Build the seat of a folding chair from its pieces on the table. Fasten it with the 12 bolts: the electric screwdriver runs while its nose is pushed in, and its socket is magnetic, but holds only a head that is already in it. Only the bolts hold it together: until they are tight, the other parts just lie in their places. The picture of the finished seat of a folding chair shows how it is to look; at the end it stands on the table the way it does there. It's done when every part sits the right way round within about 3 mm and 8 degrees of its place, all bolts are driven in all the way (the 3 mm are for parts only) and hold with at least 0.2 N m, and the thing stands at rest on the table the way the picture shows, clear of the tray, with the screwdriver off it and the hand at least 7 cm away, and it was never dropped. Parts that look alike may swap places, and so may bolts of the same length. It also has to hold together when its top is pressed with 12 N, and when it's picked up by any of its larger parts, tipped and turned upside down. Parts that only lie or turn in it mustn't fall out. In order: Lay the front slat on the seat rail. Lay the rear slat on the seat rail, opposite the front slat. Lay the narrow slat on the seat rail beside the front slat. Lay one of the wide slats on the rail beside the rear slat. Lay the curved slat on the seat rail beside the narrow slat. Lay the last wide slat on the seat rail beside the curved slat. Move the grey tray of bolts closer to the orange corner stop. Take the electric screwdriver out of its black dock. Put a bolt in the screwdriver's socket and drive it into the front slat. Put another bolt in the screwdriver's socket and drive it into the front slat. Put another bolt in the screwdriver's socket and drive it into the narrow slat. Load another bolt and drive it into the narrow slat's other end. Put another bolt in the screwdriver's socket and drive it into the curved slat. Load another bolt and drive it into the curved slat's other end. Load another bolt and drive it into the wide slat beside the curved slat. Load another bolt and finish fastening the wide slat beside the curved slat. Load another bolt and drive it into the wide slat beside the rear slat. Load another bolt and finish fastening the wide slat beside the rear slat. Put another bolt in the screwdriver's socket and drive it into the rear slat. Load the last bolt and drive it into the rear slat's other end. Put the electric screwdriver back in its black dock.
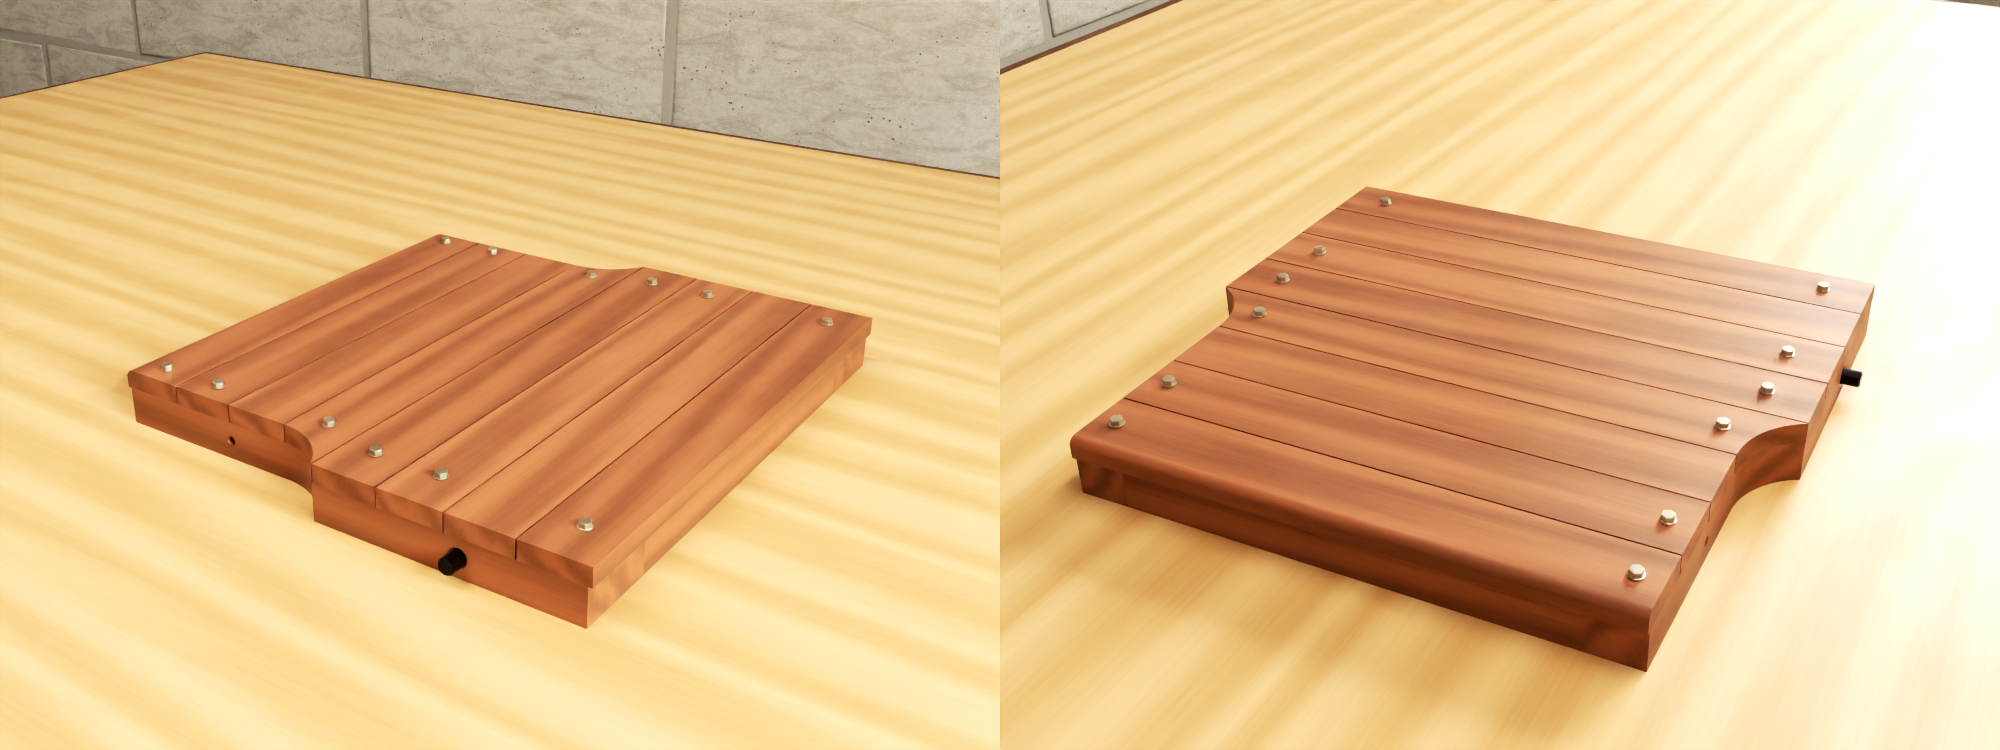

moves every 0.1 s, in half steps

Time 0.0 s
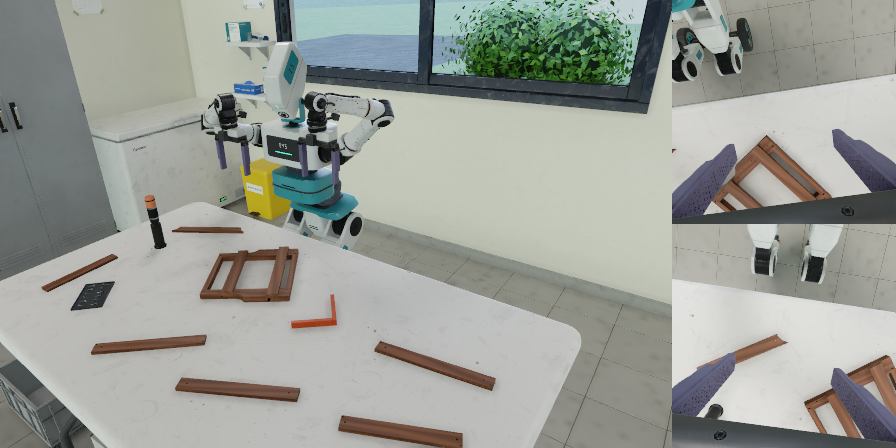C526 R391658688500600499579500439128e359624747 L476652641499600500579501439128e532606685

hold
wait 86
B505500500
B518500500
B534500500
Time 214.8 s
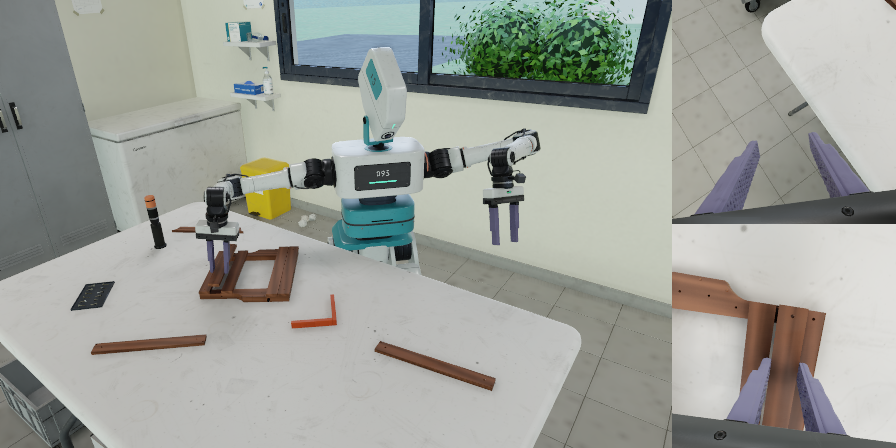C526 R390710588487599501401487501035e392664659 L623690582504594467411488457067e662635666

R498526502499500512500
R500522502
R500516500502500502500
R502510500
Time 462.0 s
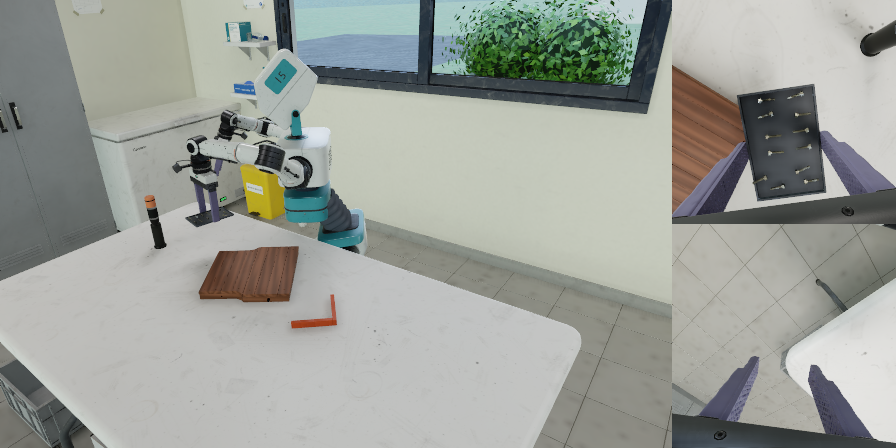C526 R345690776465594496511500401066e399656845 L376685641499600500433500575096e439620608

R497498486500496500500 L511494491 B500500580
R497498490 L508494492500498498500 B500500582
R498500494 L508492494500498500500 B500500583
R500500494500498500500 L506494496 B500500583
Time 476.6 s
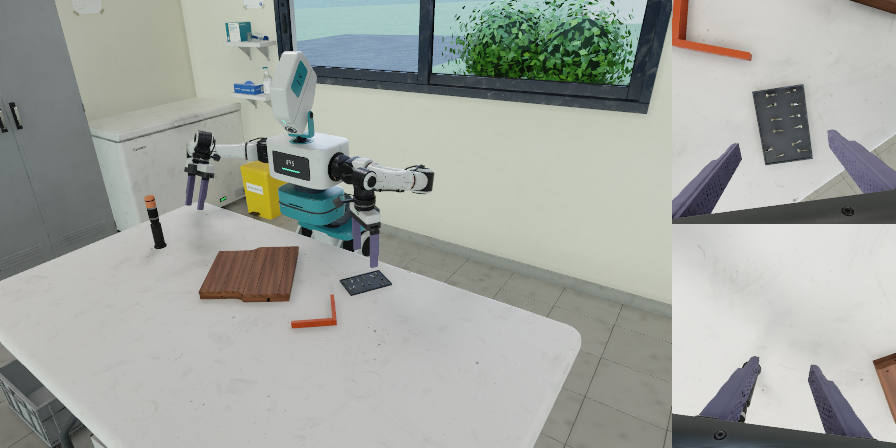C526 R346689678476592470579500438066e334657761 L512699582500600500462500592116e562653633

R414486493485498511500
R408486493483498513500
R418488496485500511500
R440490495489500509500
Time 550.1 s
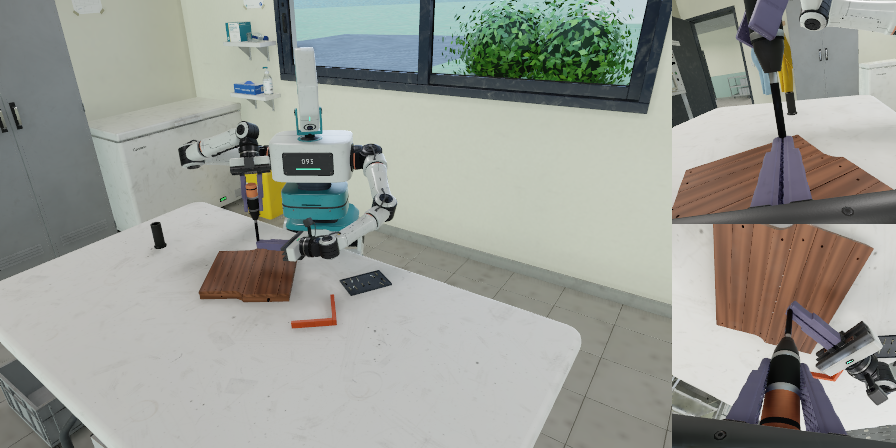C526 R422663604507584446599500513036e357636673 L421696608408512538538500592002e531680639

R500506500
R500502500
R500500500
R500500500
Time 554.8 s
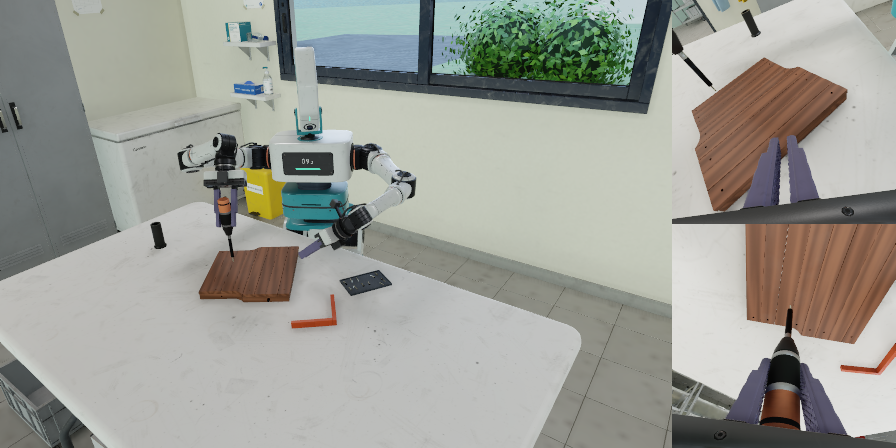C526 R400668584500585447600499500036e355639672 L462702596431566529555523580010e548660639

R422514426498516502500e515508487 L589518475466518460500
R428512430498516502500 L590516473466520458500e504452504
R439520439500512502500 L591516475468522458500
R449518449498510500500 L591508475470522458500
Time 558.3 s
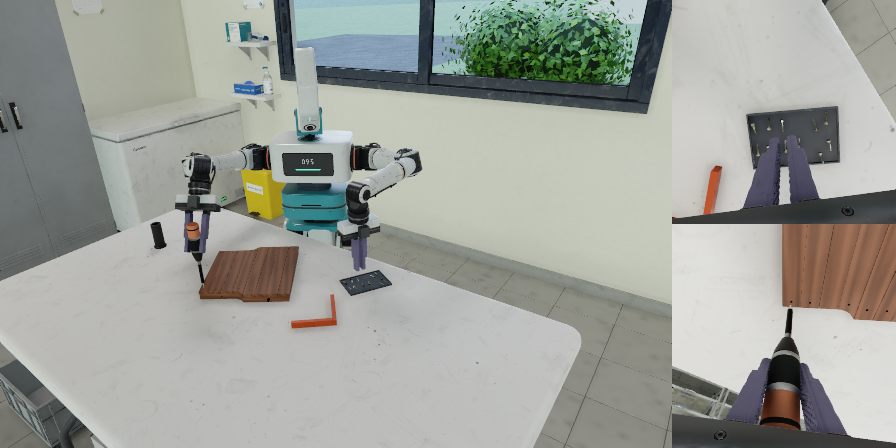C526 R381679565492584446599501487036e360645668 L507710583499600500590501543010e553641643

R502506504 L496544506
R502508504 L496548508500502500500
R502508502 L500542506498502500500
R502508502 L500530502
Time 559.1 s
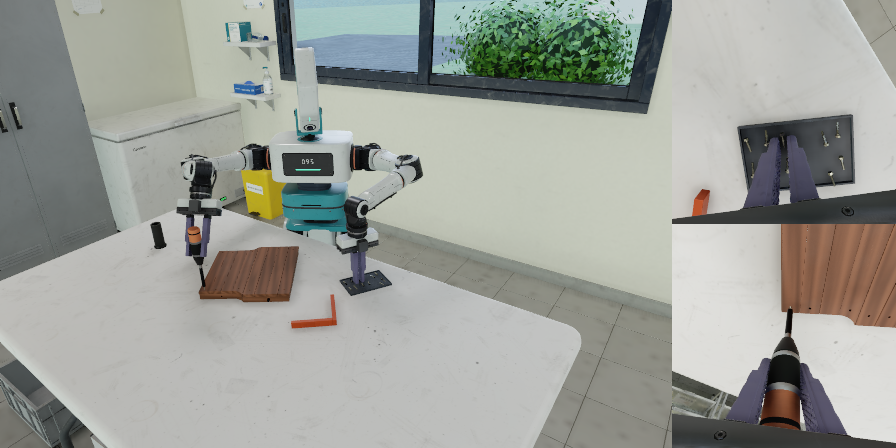C526 R381683566492584446599501487036e358647668 L506722584500600499591500542010e553646642

hold
R500498502
hold
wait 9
L500504500500500500496
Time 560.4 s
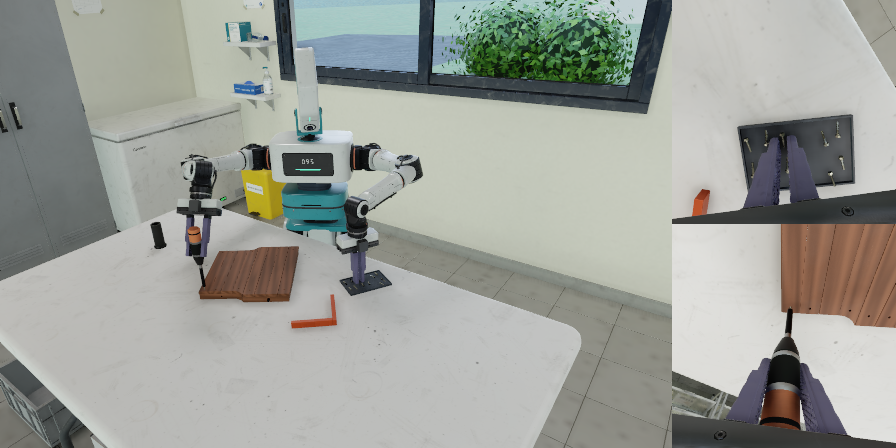C526 R381683566492584446599501487036e358647668 L506722584500600499591500542010e553646642

R500500500
R500504498
R500506500 L502504500500500500497
R500506500
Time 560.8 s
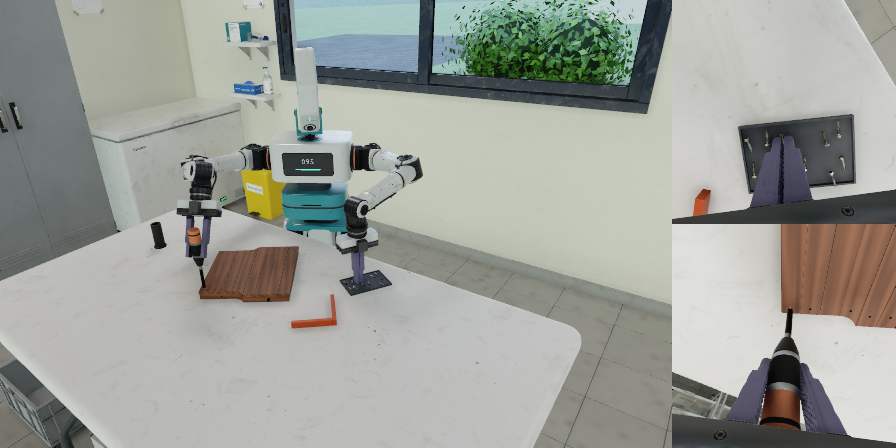C526 R381684566493584446599501487036e358647668 L506722584500600499591501542002e553646642

R500504500
R500506500
R500510500
R500512498
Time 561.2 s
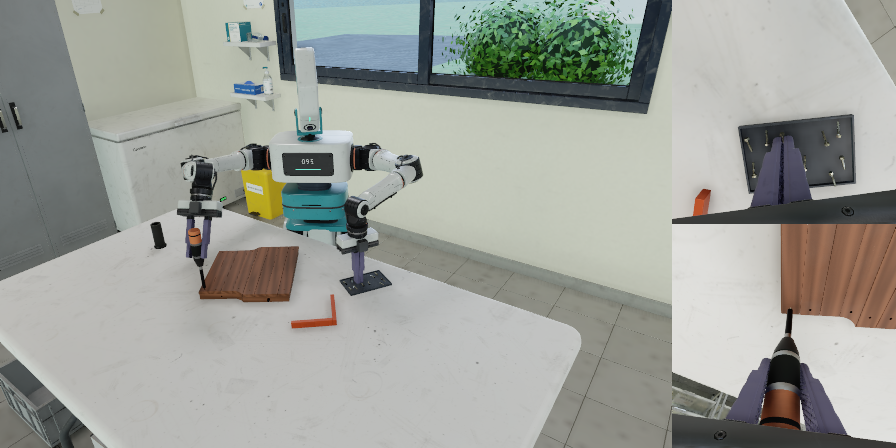C526 R381684566492584446599501487036e358647668 L506722584499600499591501542002e553646642

R500510498
hold
R500508500
L502502500
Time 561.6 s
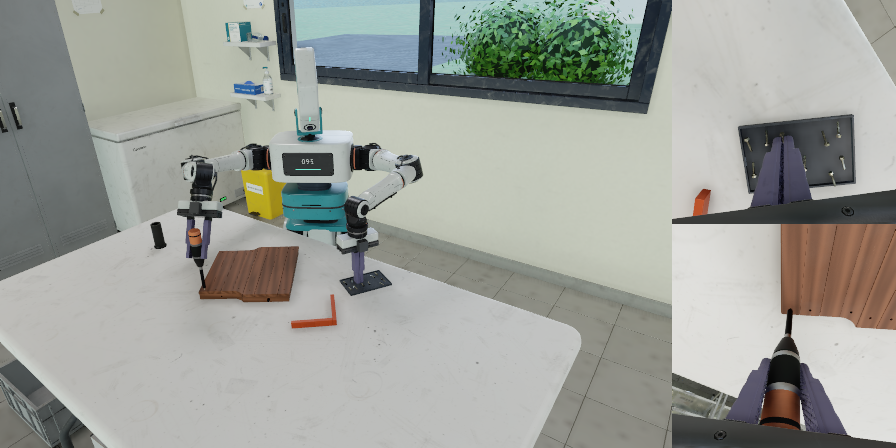C526 R381684566492584446599501487036e358647668 L506722584499600499591501542002e553646642

R500510500 L502496500
L502486500
R498510500 L500460500
R498510500500500498500 L498436500
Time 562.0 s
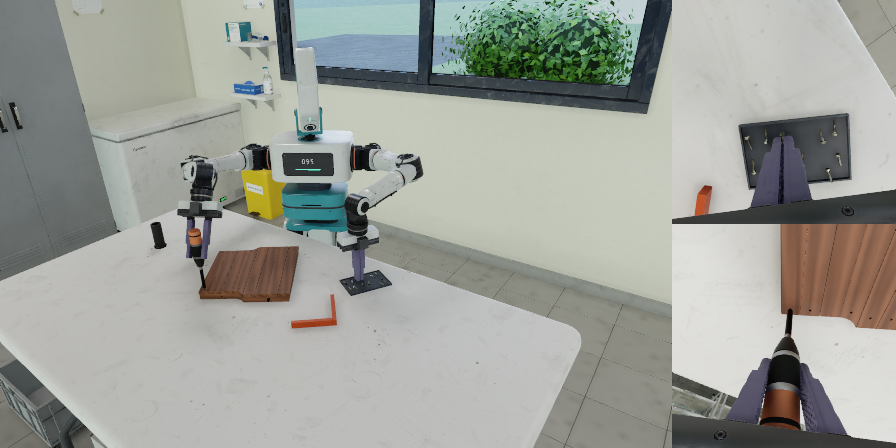C526 R381685566492584446599501487036e358648669 L506718585500600499591501542002e554644642

R500510500 L498432500
L500448502
L500472500
L500490500
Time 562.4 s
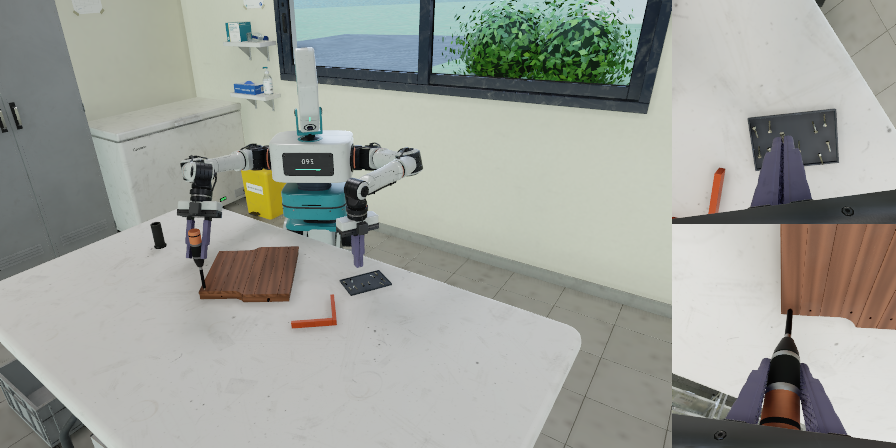C526 R381685566493584446599500487036e357648669 L506707585500600499591501542002e553640643

hold
hold
hold
hold
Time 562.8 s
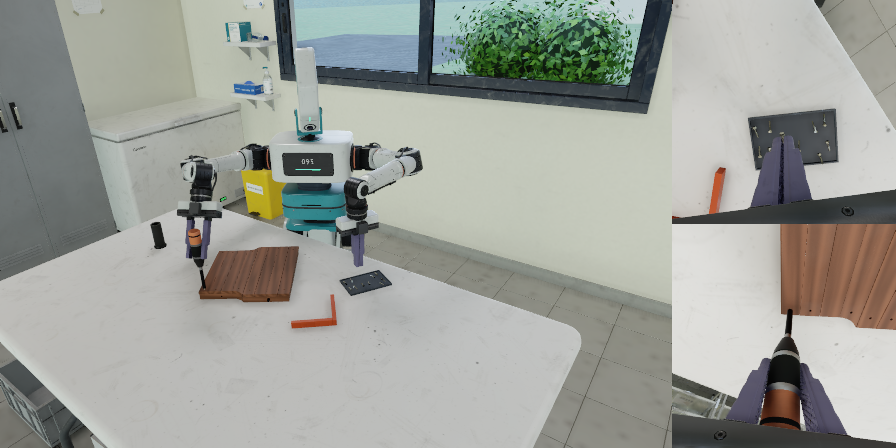C526 R381685566493584446599500487036e357648669 L506707585500600499591501542002e553640643

hold
hold
hold
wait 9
R502512498
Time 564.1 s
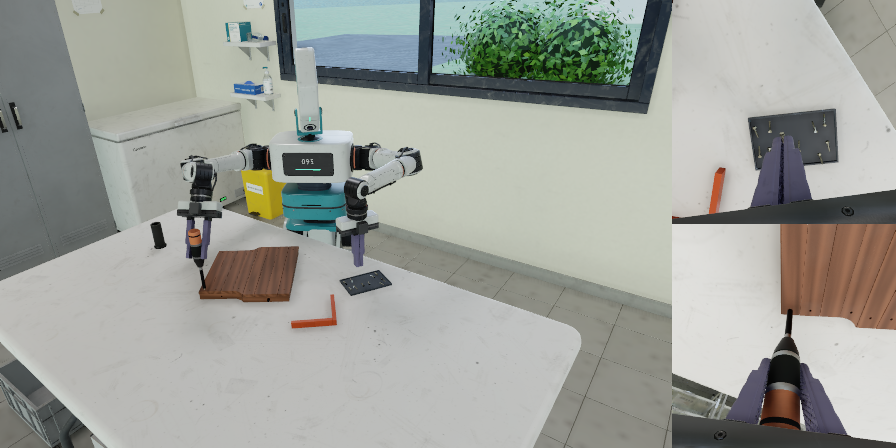C526 R381685566493584446599500487036e357648669 L506707585500600499591501542002e553640643

hold
hold
R500512500
hold
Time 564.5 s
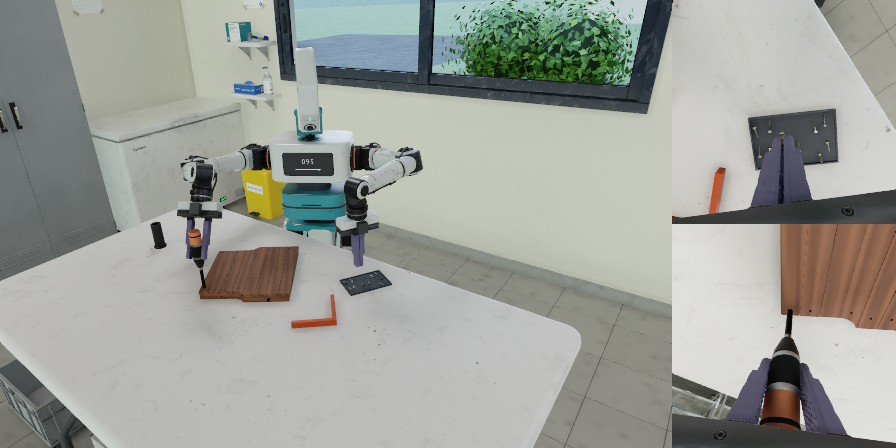C526 R381685566492584446599500487036e358648669 L506707585500600499591501542002e553640643

hold
hold
hold
hold
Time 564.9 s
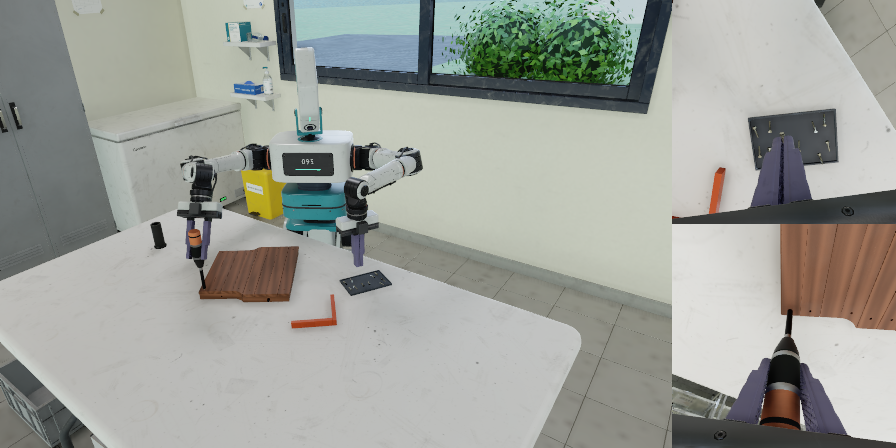C526 R381685566493584446599500487036e357648669 L506707585500600499591501542002e553640643

hold
hold
hold
hold
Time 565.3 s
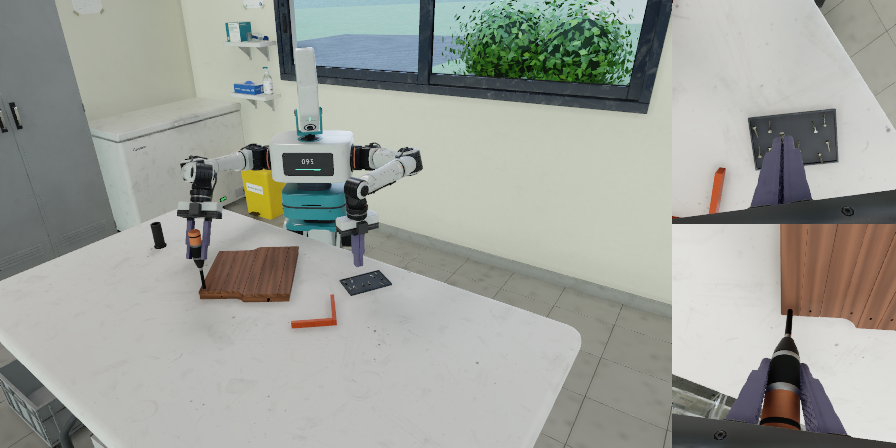C526 R381685566493584446599500487036e357648669 L506707585500600499591501542002e553640643

hold
hold
hold
hold
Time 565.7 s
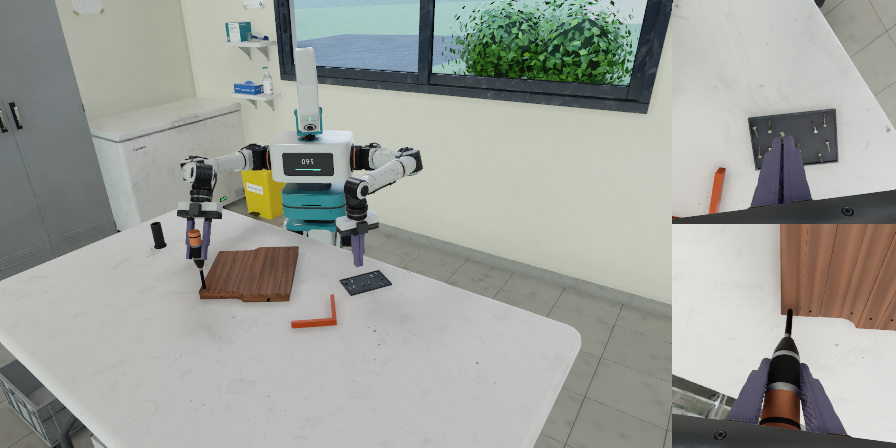C526 R381685566493584446599500487036e357648669 L506707585500600499591501542002e553640643

hold
hold
hold
hold
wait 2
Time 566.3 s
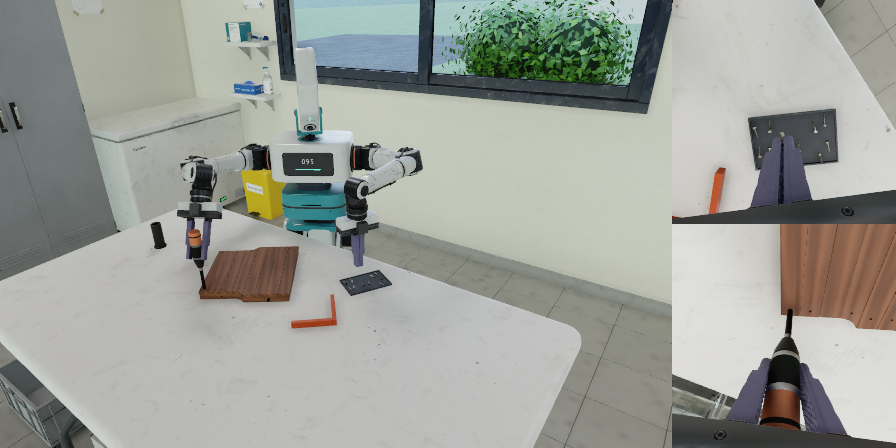C526 R381685566493584446599500487036e357648669 L506707585500600499591501542002e553640643

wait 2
L498500500
L488500501502498502500
L474500507506496504500
L451500515509492511500
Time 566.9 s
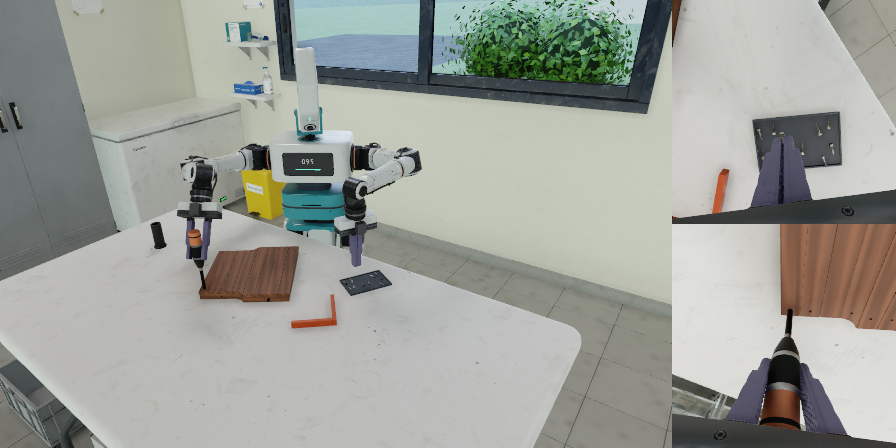C526 R381685566493584446599500487036e357648669 L503707586498600501590501543002e552640642

R502510498 L429498524513488515500e472502491
R502512498 L410498533519486521500
L398498541521484523500
L392498540523482523500
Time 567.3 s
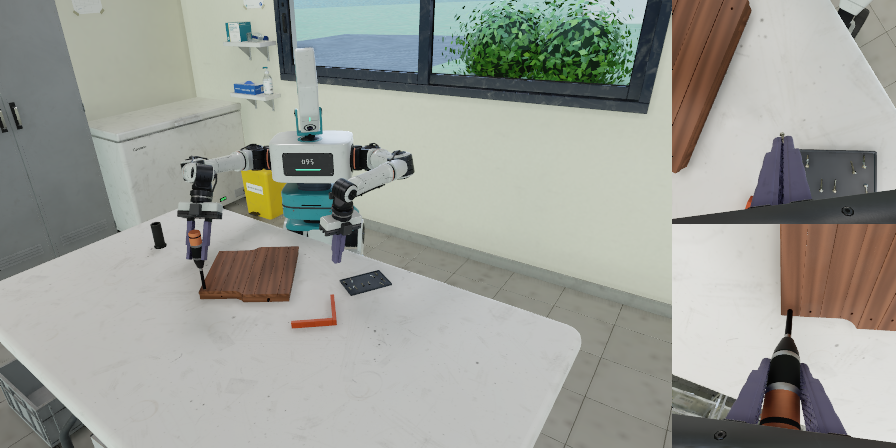C526 R381686566492584446599501487036e358648669 L485706593484598513585507553002e545642640

L388494538523484523500
L390494536525484523500
L392494536527484523500e456520490
R500512498 L392494534527484521500
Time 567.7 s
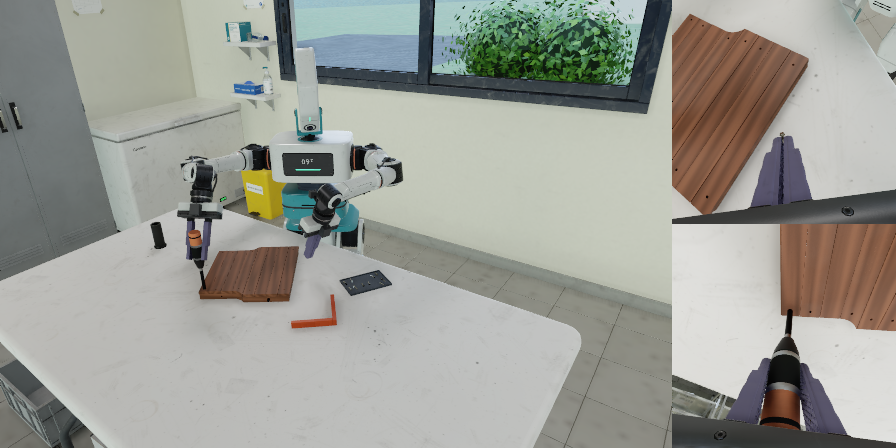C526 R381686566492584446599501487036e358648669 L461705601465590528576509564002e535647637

L392496534527484521500
L392500534527484519500
L394500534527486519500
R502510500 L400502533525488517500
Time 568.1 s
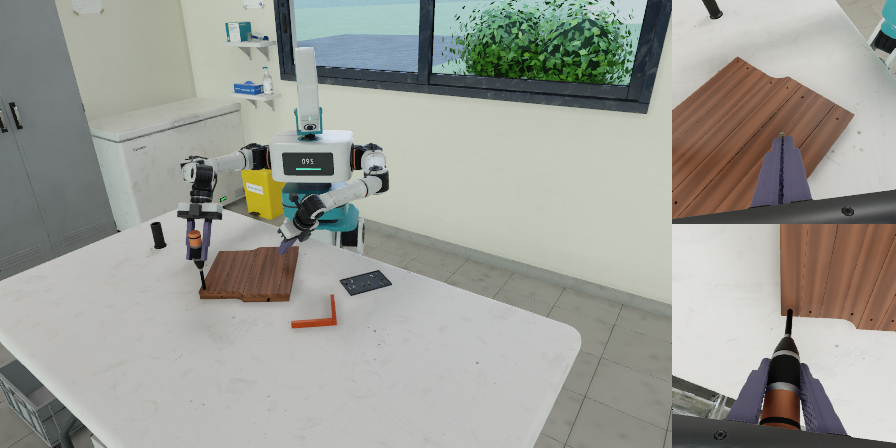C526 R381686566493584446599500487036e358648669 L437704609450576540567505574002e523654635

L410506527523488515500
L431516522519490513500
L451528515512494509500
R502510498 L476534507506496504500
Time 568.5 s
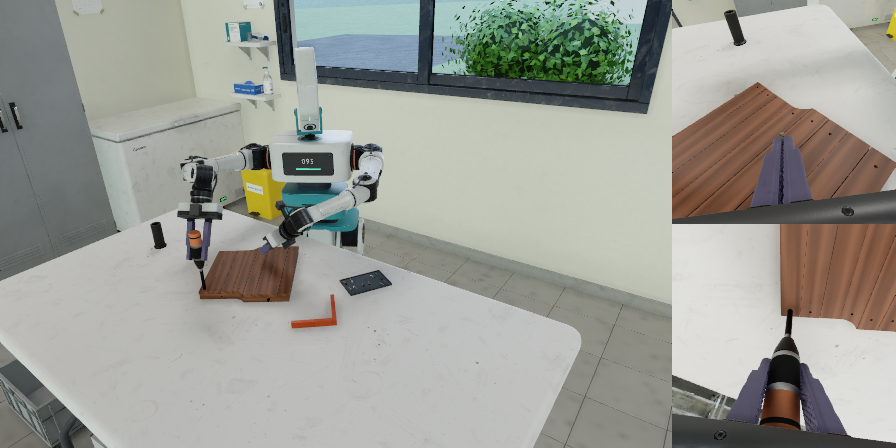C526 R381686566492584446599501487036e357648669 L422707614440565547562500579002e514661636

L492534502
R502510498 L500528498
L500520498
L500512500
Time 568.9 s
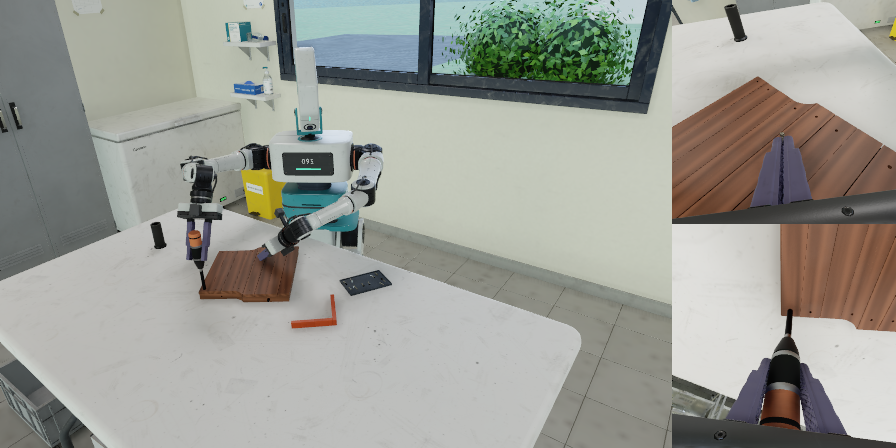C526 R381686566493584446599500487036e357648669 L421713614439564547561500579002e513665637

R502510500 L500506500
hold
R502512500
hold
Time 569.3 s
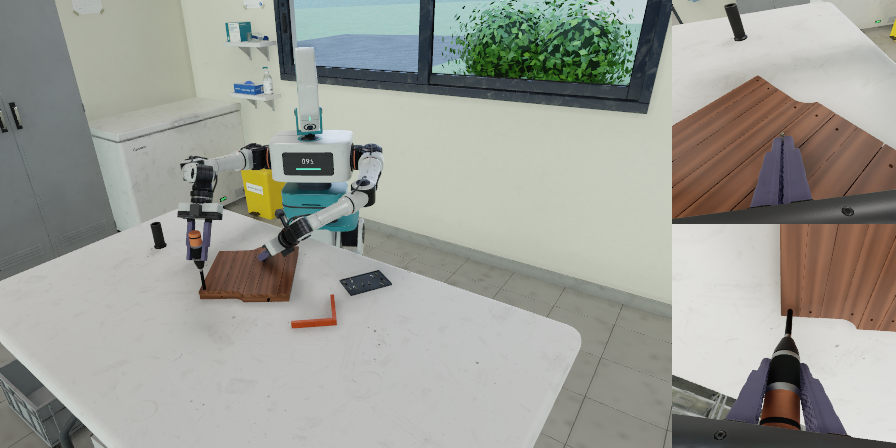C526 R381686566492584446599501487036e357648669 L421713614439564547561500579002e513665637

hold
hold
hold
hold
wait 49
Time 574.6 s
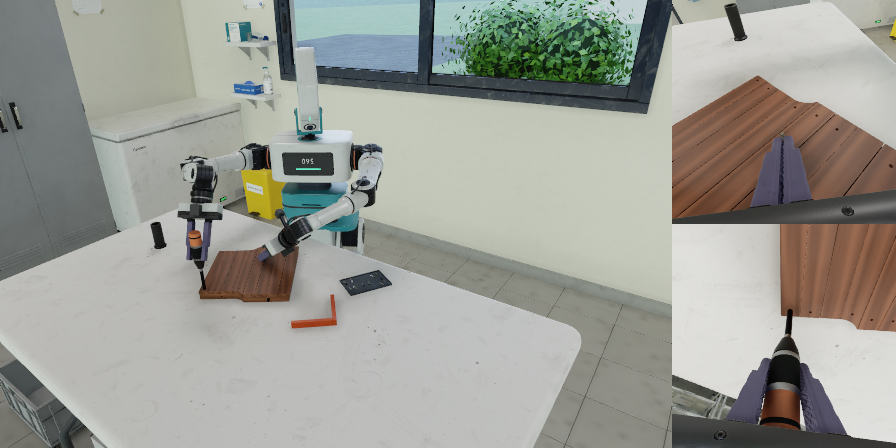C526 R381686566492584446599501487036e357648669 L421713614439564547561500579002e513665637

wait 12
L500506500
hold
L500508500
hold
hold
hold
hold
hold
hold
hold
hold
hold
hold
hold
R502508498
R502506498
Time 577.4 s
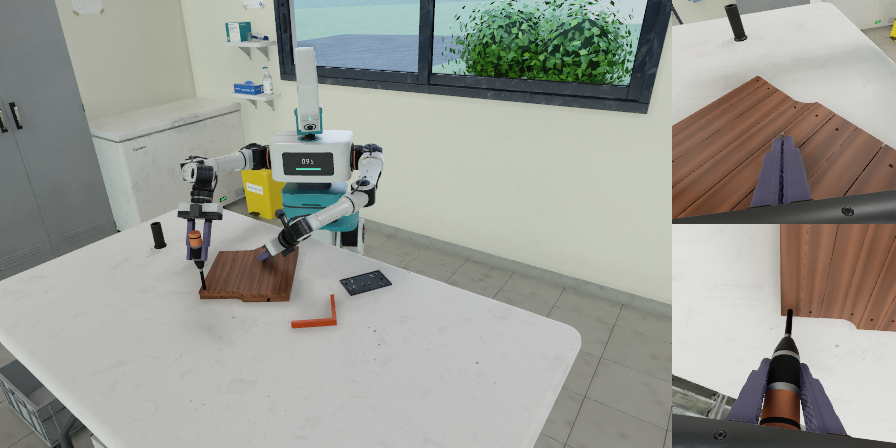C526 R381686566492584446599501487036e357648669 L421713614439564547561500579002e513665637

R500498498
R500488498
R502470502
R508446506
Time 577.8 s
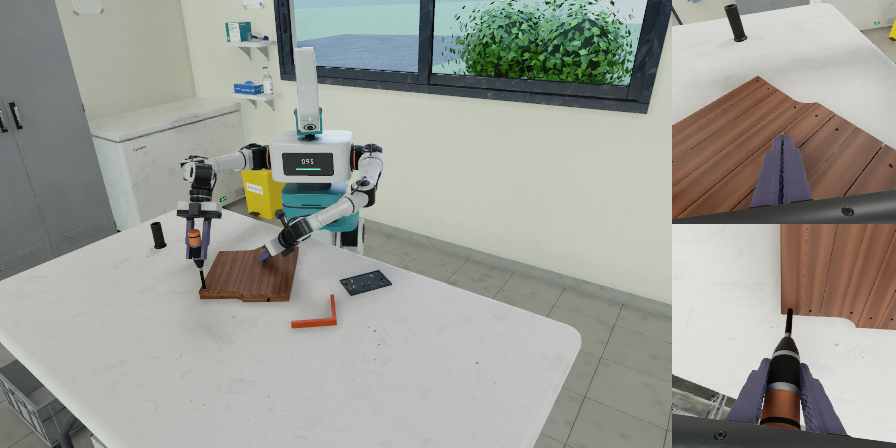C526 R381683566493584446599500487036e358647668 L421713614439564547561500579002e513665637

R517436517500496500500 L500502500
R528438530500494500500 L500490498500500500500
R546442544500492500500 L500474496502498504500
R561446555500490500500 L500458496505494510500
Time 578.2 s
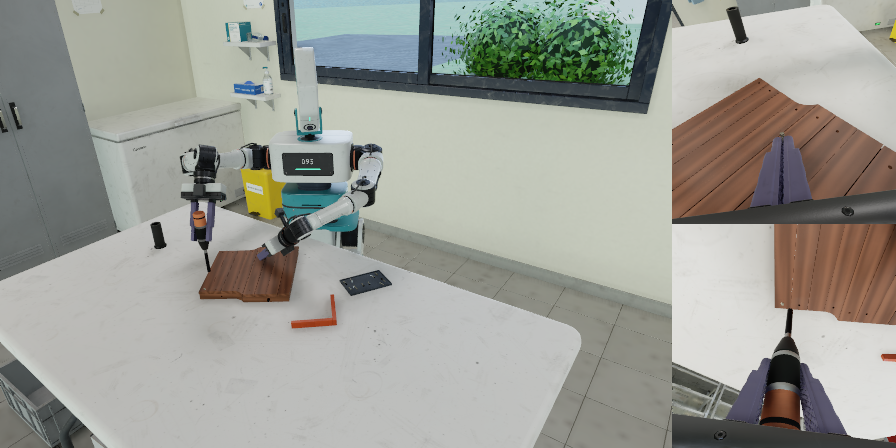C526 R387670572495584446600500491036e358641670 L420711614438563547561500580002e513664636

R571450562502488500500 L500454492511490519500
R573454566502486500500 L499454490517486529500
R575458568502486500500 L499462488522482537500e554538501
R575460568500486500500e504476508 L499470486524480541500
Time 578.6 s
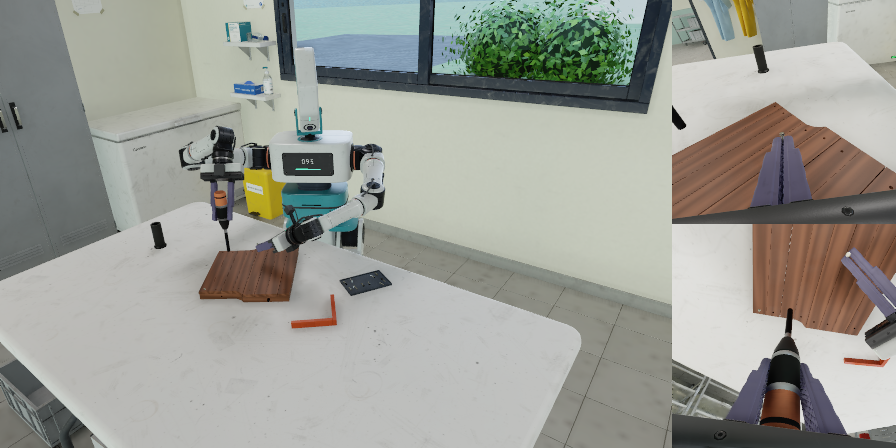C526 R403660586500584446600500500036e357636672 L420701612423544546552501585002e522668636

R573464566500486500500 L501476484524480539500
R567466564500486498500 L503478486520482535500
R557480555502488498500 L503484488515488527500
R544494540502492500500 L502490492511492519500
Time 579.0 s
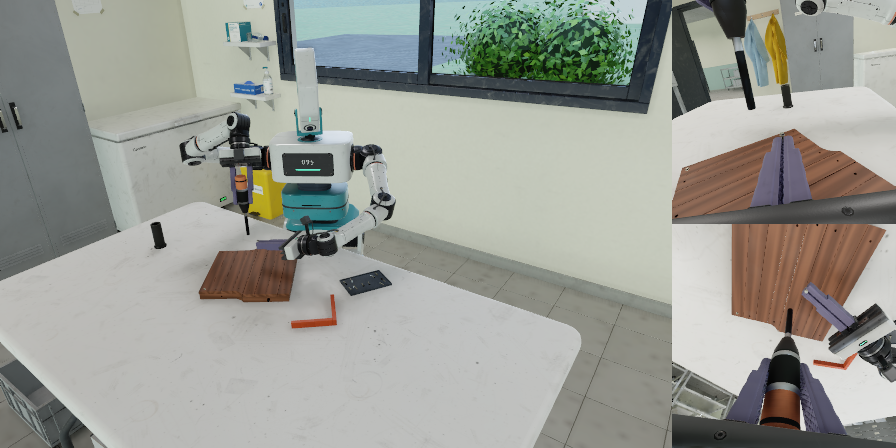C526 R417654599505584446599500510036e358632673 L421697608410516540540500591002e530679638

R531508528500494500500 L500494496505496510500
R519520517
R508522508
R502518502
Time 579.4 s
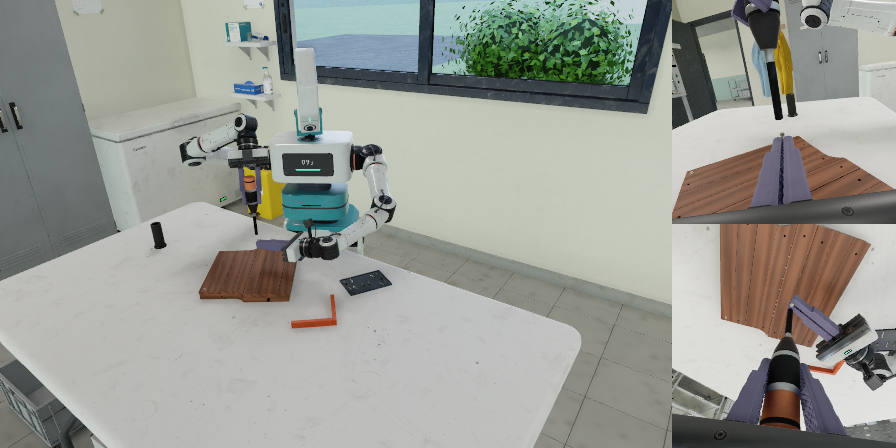C526 R422657604507584446599500513036e358633673 L421696608408511538539500592002e530681639

R502510502
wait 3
R500498500
hold
hold
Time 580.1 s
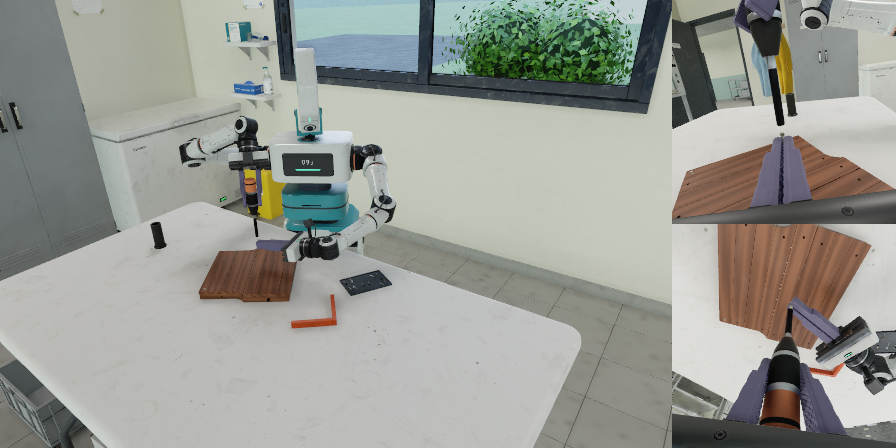C526 R422659604507584446599500513036e358634673 L421696608408511539539500592002e530681639

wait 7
R500500500
R500504500
R500510500
R502512502
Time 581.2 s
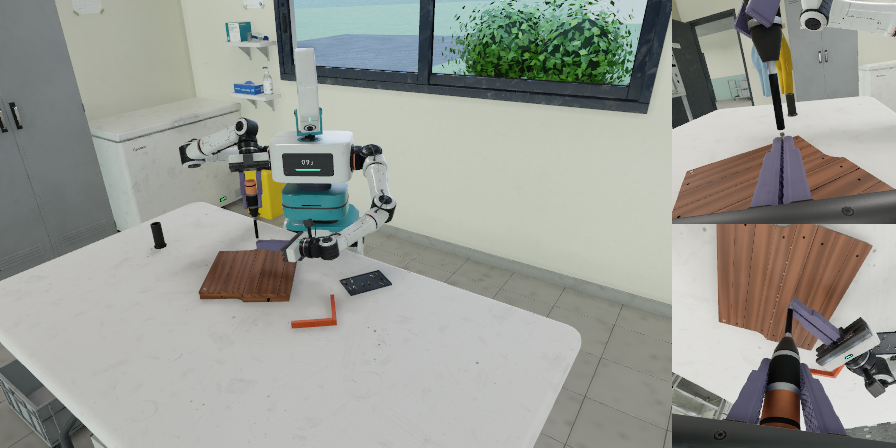C526 R422661604507584446599500513036e357634673 L421696608408511539539500592002e530681639

R502512502
R502510500
R500512500
R500514502
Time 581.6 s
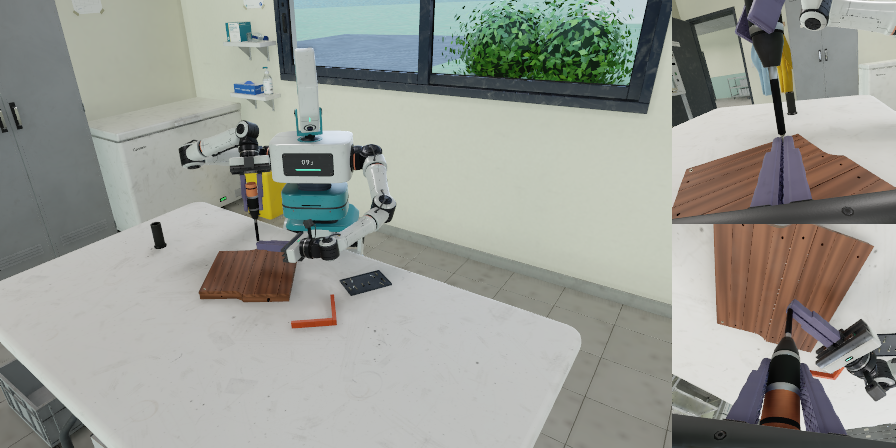C526 R422663604507584446599500513036e357636672 L421697608408512538539499592002e530681639

R500514502
R500514500502500500500
hold
hold
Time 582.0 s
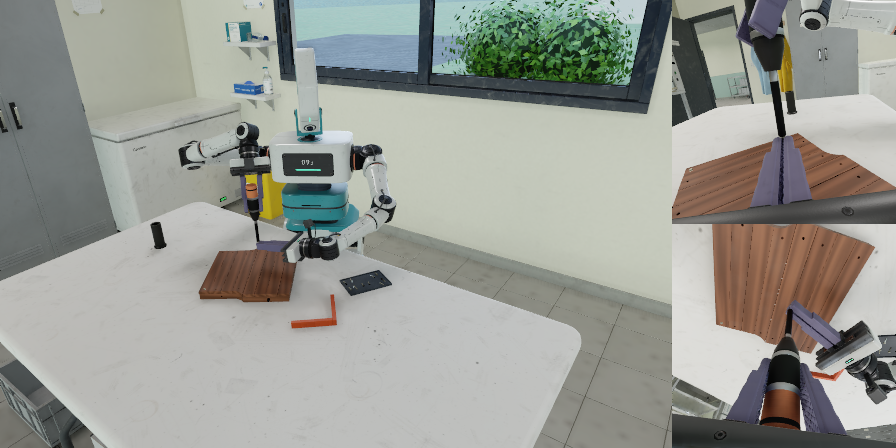C526 R422664604507584446599500513036e357636672 L421697608409512539539499592002e530681639

R500504500
R500500500
R500500500
R500500500
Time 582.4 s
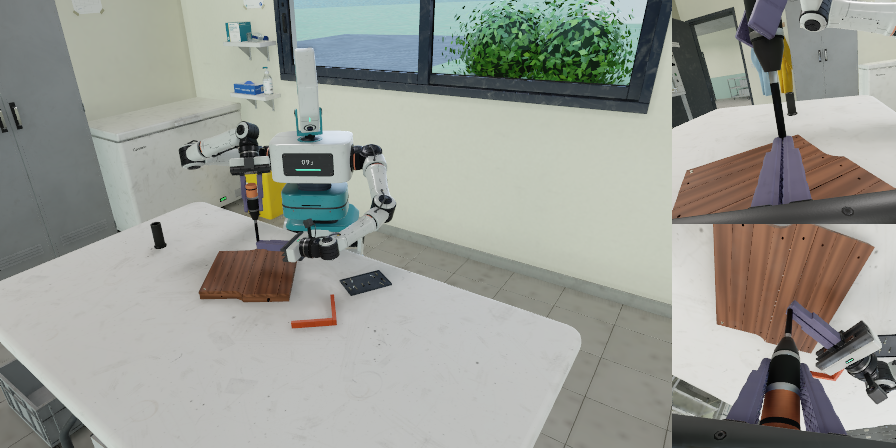C526 R422663603507584446599500513036e357636672 L421696608408511539539500592001e530681639

hold
R502502502
hold
hold
